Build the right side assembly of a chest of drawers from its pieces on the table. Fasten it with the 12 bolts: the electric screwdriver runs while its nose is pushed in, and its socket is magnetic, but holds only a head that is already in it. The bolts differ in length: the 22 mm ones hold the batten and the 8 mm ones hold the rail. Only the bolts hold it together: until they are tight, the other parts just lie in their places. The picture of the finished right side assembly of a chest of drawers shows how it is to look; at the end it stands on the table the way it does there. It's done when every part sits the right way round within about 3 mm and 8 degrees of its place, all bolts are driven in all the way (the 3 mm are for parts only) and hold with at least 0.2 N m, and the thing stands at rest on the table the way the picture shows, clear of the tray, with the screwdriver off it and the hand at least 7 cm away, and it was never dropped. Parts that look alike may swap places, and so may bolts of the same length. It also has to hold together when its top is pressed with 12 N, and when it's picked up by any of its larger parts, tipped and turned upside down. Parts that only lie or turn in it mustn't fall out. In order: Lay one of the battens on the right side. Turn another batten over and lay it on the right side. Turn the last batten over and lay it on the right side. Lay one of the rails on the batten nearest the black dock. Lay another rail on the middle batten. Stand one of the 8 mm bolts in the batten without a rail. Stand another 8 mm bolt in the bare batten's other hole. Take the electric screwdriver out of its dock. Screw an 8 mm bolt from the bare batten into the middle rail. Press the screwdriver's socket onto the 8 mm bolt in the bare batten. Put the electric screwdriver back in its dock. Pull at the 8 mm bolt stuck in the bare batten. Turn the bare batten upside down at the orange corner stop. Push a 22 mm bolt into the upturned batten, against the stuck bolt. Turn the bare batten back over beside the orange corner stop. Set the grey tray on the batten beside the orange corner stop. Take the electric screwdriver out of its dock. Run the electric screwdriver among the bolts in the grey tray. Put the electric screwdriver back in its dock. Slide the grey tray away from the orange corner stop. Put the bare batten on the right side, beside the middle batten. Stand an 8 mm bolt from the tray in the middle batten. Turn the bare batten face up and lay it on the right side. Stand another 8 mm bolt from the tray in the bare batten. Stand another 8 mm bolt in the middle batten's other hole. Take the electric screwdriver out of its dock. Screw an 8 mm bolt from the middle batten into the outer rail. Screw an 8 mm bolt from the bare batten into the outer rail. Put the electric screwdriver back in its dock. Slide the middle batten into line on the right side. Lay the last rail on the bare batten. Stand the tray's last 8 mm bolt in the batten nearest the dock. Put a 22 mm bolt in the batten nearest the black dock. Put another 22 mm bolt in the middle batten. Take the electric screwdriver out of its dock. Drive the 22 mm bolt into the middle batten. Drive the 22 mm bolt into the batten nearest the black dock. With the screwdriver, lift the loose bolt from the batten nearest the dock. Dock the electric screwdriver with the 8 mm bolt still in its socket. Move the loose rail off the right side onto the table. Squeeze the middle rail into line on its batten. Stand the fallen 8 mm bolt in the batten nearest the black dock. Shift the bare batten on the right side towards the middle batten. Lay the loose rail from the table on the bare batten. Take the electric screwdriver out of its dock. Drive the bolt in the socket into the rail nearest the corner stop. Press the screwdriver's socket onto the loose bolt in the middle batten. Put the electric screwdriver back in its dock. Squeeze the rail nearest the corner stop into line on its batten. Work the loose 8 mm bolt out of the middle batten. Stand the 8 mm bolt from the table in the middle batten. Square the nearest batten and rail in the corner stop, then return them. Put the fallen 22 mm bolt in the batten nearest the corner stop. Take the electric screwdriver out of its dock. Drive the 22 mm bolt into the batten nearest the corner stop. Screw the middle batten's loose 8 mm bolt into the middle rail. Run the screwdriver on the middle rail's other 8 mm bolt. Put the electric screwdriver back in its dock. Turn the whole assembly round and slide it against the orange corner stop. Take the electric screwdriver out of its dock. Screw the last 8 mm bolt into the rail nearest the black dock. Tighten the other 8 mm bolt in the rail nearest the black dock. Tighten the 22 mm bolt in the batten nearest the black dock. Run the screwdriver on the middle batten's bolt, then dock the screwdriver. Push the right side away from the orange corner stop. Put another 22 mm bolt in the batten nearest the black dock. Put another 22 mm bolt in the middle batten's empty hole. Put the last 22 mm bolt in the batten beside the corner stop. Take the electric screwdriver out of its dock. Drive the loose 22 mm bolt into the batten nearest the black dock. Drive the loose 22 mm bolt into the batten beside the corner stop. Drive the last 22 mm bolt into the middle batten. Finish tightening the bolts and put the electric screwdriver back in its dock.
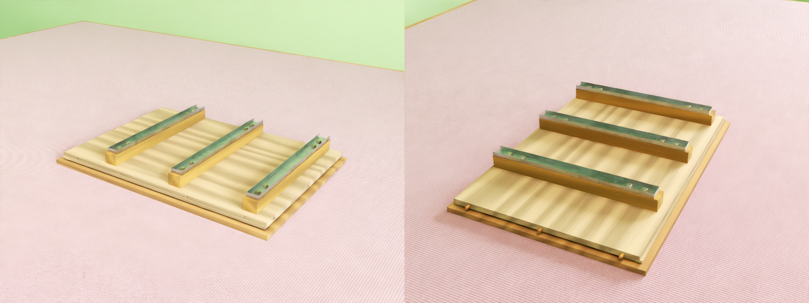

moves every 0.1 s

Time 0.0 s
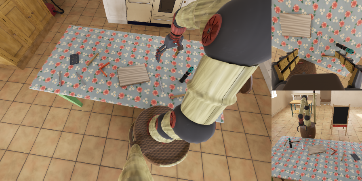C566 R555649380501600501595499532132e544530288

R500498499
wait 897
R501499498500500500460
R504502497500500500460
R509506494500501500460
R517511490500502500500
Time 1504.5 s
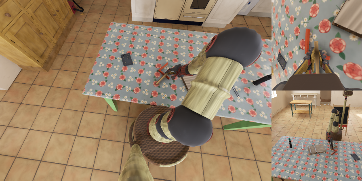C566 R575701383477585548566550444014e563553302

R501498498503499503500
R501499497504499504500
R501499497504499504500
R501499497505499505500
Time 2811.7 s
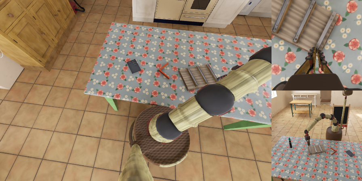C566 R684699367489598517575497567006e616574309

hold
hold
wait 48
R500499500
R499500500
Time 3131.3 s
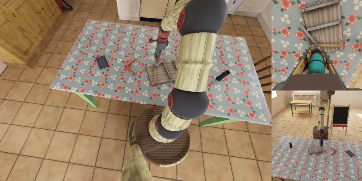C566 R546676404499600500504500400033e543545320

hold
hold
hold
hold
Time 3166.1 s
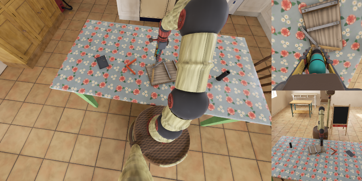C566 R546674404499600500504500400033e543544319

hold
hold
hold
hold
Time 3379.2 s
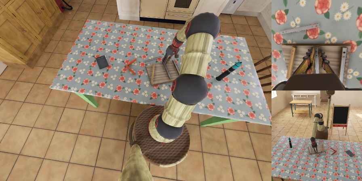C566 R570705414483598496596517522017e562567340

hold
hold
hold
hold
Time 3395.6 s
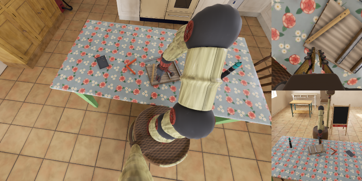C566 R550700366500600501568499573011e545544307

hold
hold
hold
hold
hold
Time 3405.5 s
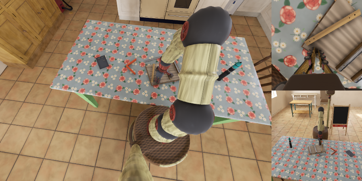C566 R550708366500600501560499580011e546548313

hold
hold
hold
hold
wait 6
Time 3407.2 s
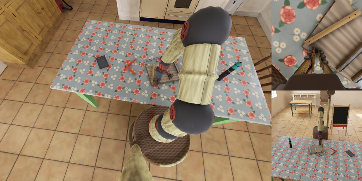C566 R550708366500600501560499580011e546548313

hold
hold
hold
hold
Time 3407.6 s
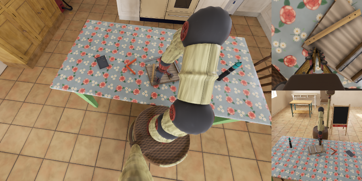C566 R550708366500600501560499580006e546548313

hold
hold
hold
hold
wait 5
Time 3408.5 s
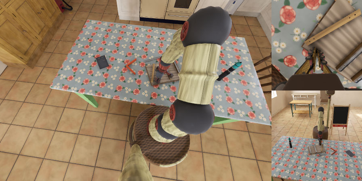C566 R550708366500600501560499580006e546548313

hold
hold
hold
hold
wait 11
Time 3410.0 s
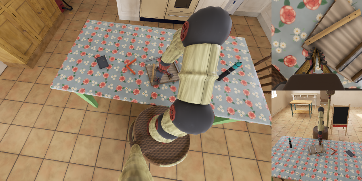C566 R550708366500600501560499580006e546548313

hold
hold
hold
hold
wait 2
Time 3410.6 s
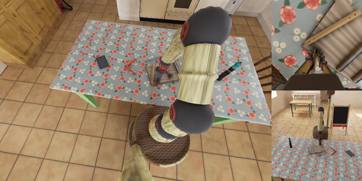C566 R550708366500600501560499580006e546548313

hold
hold
R500495499
R500491499
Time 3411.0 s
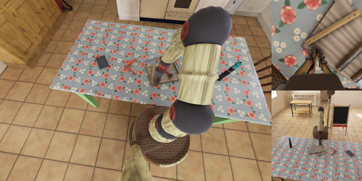C566 R550707366500600501560499580006e546548312

R500482499
R499474500
R500468500
R500468499
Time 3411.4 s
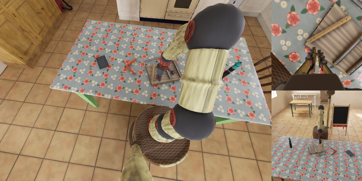C566 R550696366500600501560499580006e545543305

R501475499
R501483500
R500491500
hold
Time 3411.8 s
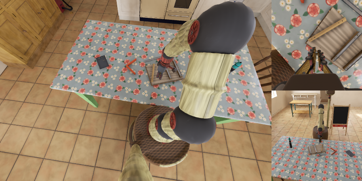C566 R550690367500600501560499580006e545540300

hold
hold
hold
B501501500
B504507500
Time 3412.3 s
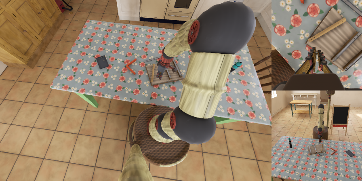C566 R550690367500600501560499580006e544540300

B509517500
B514527500
B519536500
B523543500
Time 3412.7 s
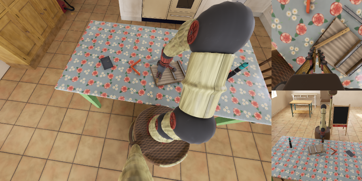C566 R549690367500600501560499580006e546540300

B527550500
B530555500
B531558500
B532560500
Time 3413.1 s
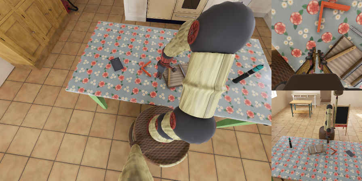C566 R550690367500600501560499580006e548540300

B532560500
B531557500
B528553500
B525548500
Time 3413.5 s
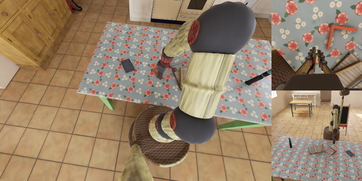C566 R550690366501600501560499580006e548539299

B522541500
B518532500
B512523500
B507513500
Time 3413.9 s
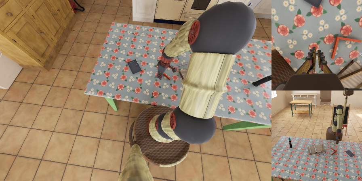C566 R551690366501600501560499580006e547539299

hold
hold
hold
hold
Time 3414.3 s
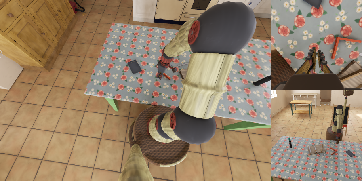C566 R550690366500600501560499580006e544540300

R499499500
hold
hold
hold
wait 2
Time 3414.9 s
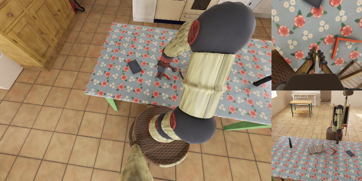C566 R550690367500600501560499580006e545540300

hold
R502499500
R506500502500502500500
R513501506500504500500
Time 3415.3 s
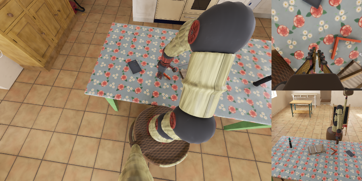C566 R551690367500600501561499579006e545540301

R521502510500506500500
R529504514500508500500
R535506518501510499500
R535509518500510499500
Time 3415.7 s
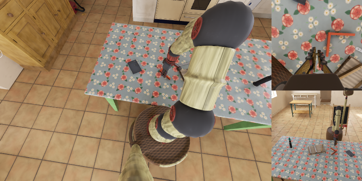C566 R562693373500600501569499572006e550543307

R531511514500509499500
R524513509501507499500
R515515505501505499500
R508514502
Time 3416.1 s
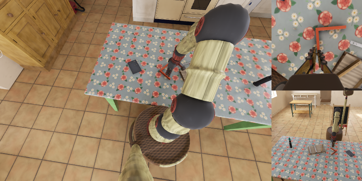C566 R573699378500600501577500564006e555548314

R502512500
R500508500
R499505499
R499502499
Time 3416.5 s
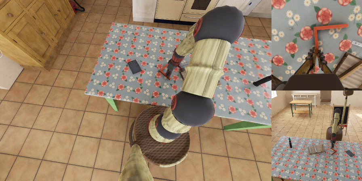C566 R574703379501600501577499564006e557550317

R499501499
hold
hold
hold
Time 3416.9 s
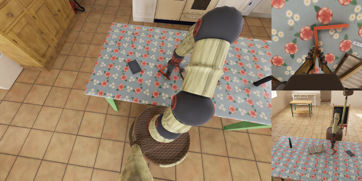C566 R574704379501600501577499564006e557551318

hold
hold
hold
hold
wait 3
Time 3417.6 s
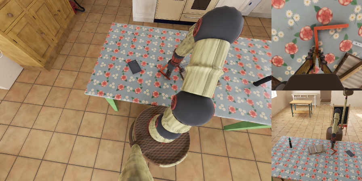C566 R574704379501600501577499564006e557551318

hold
hold
hold
hold
hold
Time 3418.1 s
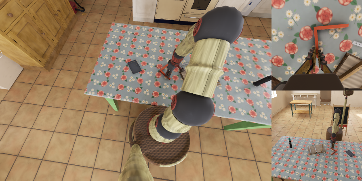C566 R574704379501600501577499564006e557551318

hold
hold
hold
hold
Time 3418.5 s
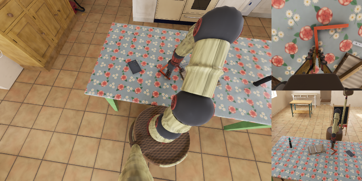C566 R574704379501600501577499564006e557551318

hold
hold
hold
hold
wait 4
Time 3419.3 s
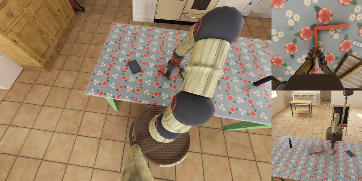C566 R574704379501600501577499564006e557551318

hold
hold
hold
hold
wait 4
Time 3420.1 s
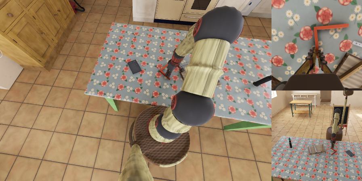C566 R574704379501600501577499564006e557551318

hold
hold
hold
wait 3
R499499499
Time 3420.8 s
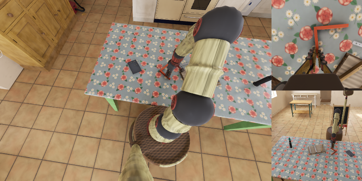C566 R574704379501600501577499564006e557551318

R499501499
R499502500
R499503500
R500502499
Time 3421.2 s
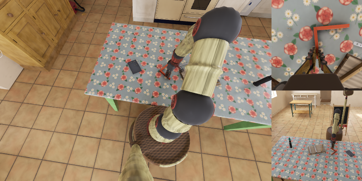C566 R573706379501600501577499564006e557551319

R500502499
hold
hold
hold
R500499499500500500515
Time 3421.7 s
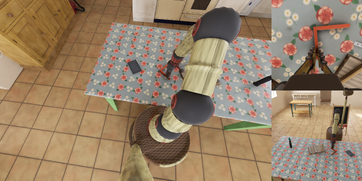C566 R574706379501600501577499564006e557552319

R500499499500500500506
hold
hold
hold
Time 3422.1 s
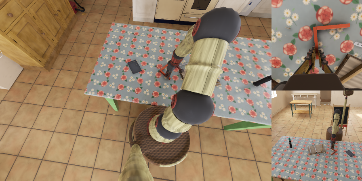C566 R574706379501600501577499564013e557552319

hold
R499498499
R499497499
R499495499499500499500
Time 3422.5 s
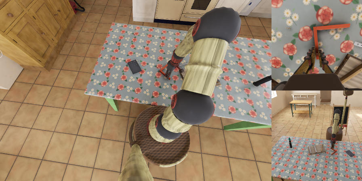C566 R574706379501600501577499564012e557552319

R499494499496500496500
R499493499491499493500
R499493499487499489500
R499494501484499486500
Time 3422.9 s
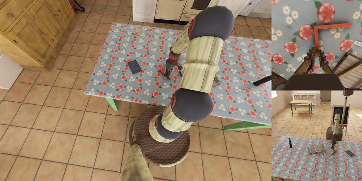C566 R573704379510599489576499565012e553553323

R499496501480498483500
R499497501478498481500
R499497500478498480500
R499498499478499479500
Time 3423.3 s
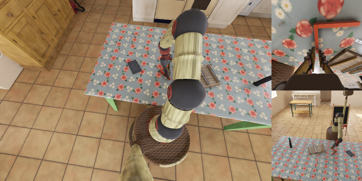C566 R573704379535586462575500567012e546564338

R499500499478499479500
R498502500478499480500
R498503500478499480500
R498504500480499481500
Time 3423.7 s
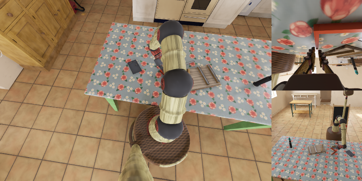C566 R573705380556556439574499568012e537585354

R499504499483500484500
R499503499486500487500
R499501498490500491500
R499500498494499495500
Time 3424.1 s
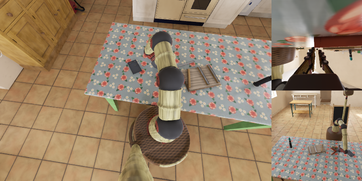C567 R573707379565531430574499568012e533602362

R500499499498500498500
R500499499500500499500
hold
hold
